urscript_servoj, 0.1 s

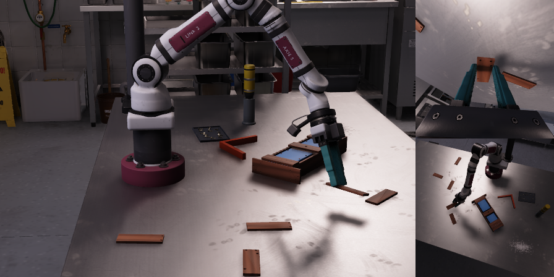R joints 14 45 101 -70 34 70, 446 -217 55, 17 -49 -85, 65 71 -27, 32. Camera 49 -1636 621, 6 95 -30, 100 -6 -1
servoj([0.2391, 0.7938, 1.7607, -1.2232, 0.5960, 1.2225])
rq_move(152)

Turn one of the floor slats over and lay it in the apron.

servoj([0.1683, 0.8212, 1.6585, -1.1733, 0.8449, 0.7302])
rq_move(162)
